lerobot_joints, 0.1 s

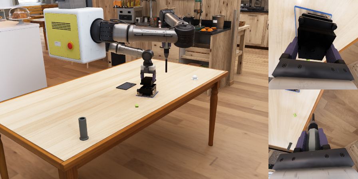R joints 80 67 -69 120 92 -102 -162, 431 -332 395, 0 0 -100, 57 -82 0, 30. L joints 64 -8 -90 57 67 -79 -97, 518 -129 112, -1 -1 -100, 27 -96 0, 75. Torso joints 420. Base. Camera -1042 -1236 733, 74 58 -34, 61 -79 -3
{"right_j1.pos": 80.1, "right_j2.pos": 66.7, "right_j3.pos": -69.2, "right_j4.pos": 120.1, "right_j5.pos": 92.4, "right_j6.pos": -102.1, "right_j7.pos": -162.1, "right_grip.pos": 32, "left_j1.pos": 64.4, "left_j2.pos": -7.7, "left_j3.pos": -90.4, "left_j4.pos": 57.3, "left_j5.pos": 67.3, "left_j6.pos": -79.0, "left_j7.pos": -96.9, "left_grip.pos": 80, "t1.pos": 419.9, "forward.pos": 0.0, "left.pos": 0.0, "turn_left.pos": 0.0}

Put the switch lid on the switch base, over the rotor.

{"right_j1.pos": 80.2, "right_j2.pos": 66.6, "right_j3.pos": -69.1, "right_j4.pos": 120.1, "right_j5.pos": 92.5, "right_j6.pos": -102.3, "right_j7.pos": -162.2, "right_grip.pos": 0, "left_j1.pos": 64.2, "left_j2.pos": -8.0, "left_j3.pos": -90.5, "left_j4.pos": 56.6, "left_j5.pos": 67.3, "left_j6.pos": -78.7, "left_j7.pos": -97.2, "left_grip.pos": 69, "t1.pos": 420.0, "forward.pos": 0.0, "left.pos": -0.1, "turn_left.pos": 0.0}
